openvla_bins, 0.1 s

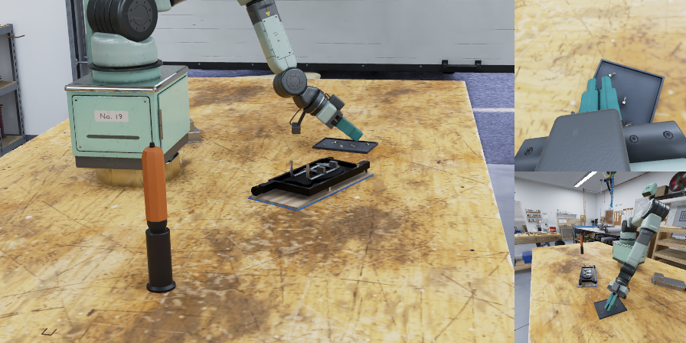R 258 -97 2103, 78 58 24, 7 30 -95, 6. Camera 570, -2 -95 -30

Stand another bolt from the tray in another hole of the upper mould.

133 128 118 126 132 136 12
